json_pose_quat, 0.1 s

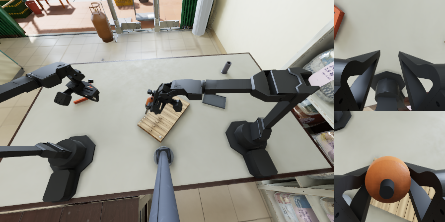R 239 49 156, 21 58 -79, 94 -34 0, 38. L 302 342 149, 1 0 -100, -48 -88 -1, 34. Head -6 60. Camera -94 -7 652, 50 -5 -87, -10 -100 0
{"right": {"position": [0.239, 0.049, 0.156], "rotation": [0.186, -0.773, -0.545, -0.266], "gripper": 0.038}, "left": {"position": [0.302, 0.342, 0.149], "rotation": [0.003, -0.968, 0.250, -0.005], "gripper": 0.034}, "head": [-0.099, 1.047]}

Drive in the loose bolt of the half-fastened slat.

{"right": {"position": [0.236, 0.056, 0.157], "rotation": [0.172, -0.777, -0.555, -0.242], "gripper": 0.033}, "left": {"rotation": [0.003, -0.968, 0.251, -0.004], "gripper": 0.033}}
